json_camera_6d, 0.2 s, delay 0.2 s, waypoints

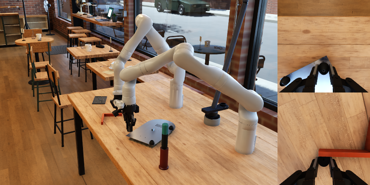R -127 121 1923, 0 94 35, -100 3 -7, 27. L -52 191 1586, 1 94 35, -45 -31 84, 27. Camera 1576, 0 -94 -35
{"right": {"position": [-0.127, 0.121, 1.923], "rotation": [0.081, 0.350, -0.933, -0.997, 0.030, -0.075], "gripper": 0.027}, "left": {"position": [-0.052, 0.191, 1.586], "rotation": [-0.895, 0.162, -0.417, -0.447, -0.313, 0.838], "gripper": 0.027}}

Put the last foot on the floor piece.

{"right": {"position": [-0.127, 0.121, 1.923], "rotation": [0.085, 0.345, -0.935, -0.996, 0.026, -0.081], "gripper": 0.000}, "left": {"position": [-0.053, 0.211, 1.595], "rotation": [-0.897, 0.156, -0.413, -0.441, -0.319, 0.839], "gripper": 0.000}}
